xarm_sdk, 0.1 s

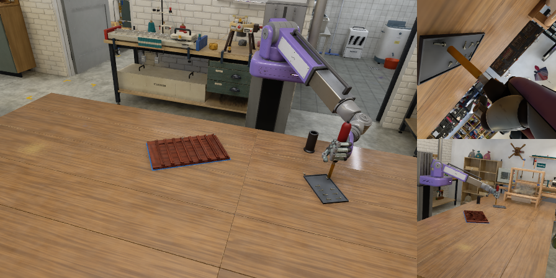R 717 227 128, 40 -91 -9, 89 41 -19, 0, tips 36 64 103, 19 31 74, 5 29 74, -8 26 68, -20 28 66. Base. Camera 1623 38 663, -83 -20 -52, -27 96 5
arm.set_servo_cartesian([717.0, 226.9, 127.9, -115.5, 77.8, 178.8])
arm.set_gripper_position(0)
arm.move_thumb(35.9, 64.0, 102.6)
arm.move_index(19.1, 31.5, 73.5)
arm.move_middle(5.1, 28.9, 74.0)
arm.move_ring(-8.3, 26.1, 68.4)
arm.move_little(-19.6, 27.8, 66.3)
base.move(0.0, 0.0, 0.0)

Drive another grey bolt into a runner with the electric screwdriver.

arm.set_servo_cartesian([715.9, 226.5, 125.7, -116.9, 77.7, 177.3])
arm.move_thumb(33.4, 66.1, 101.5)
arm.move_index(19.9, 31.1, 69.7)
arm.move_middle(5.1, 28.9, 73.9)
arm.move_ring(-8.6, 26.1, 67.2)
arm.move_little(-17.8, 28.8, 52.3)
base.move(-0.1, 0.2, 0.0)
